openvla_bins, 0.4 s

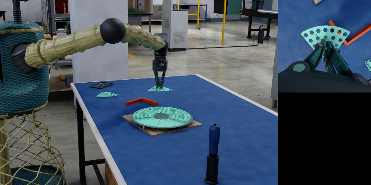R 120 -47 2136, 0 96 28, -98 -6 21, 7. Base. Camera 646, 0 -96 -27

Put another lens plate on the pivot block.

132 148 57 128 119 125 0 128 128 128
